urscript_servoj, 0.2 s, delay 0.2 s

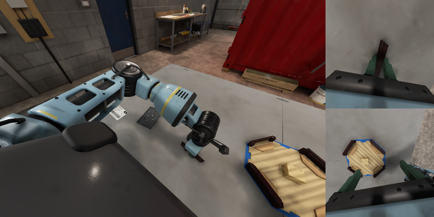R joints 135 60 -80 96 -80 111 -68, 499 -371 292, 0 0 -100, -96 -29 0, 110. L joints 118 24 -106 107 -98 75 -15, 444 67 12, 0 0 -100, -99 16 0, 20. Torso joints 360. Base. Head 38 45. Camera 195 50 503, 56 43 -71, 61 -79 0
servoj([2.3553, 1.0425, -1.4027, 1.6699, -1.3922, 1.9363, -1.1919]) # right
rq_move(0) # right
servoj([2.0518, 0.4131, -1.8514, 1.8720, -1.7092, 1.3021, -0.2541]) # left
rq_move(208) # left
set_torso([0.360])
set_base([0.000, 0.000, 0.0000])
set_head([0.6607, 0.7852])

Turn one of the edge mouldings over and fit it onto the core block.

servoj([2.2994, 1.0307, -1.3696, 1.6917, -1.3060, 1.8455, -1.1014]) # right
rq_move(19) # right
servoj([2.0323, 0.5108, -1.7887, 1.9222, -1.6833, 1.2099, -0.2933]) # left
rq_move(226) # left
set_torso([0.367])
set_head([0.6586, 0.7852])
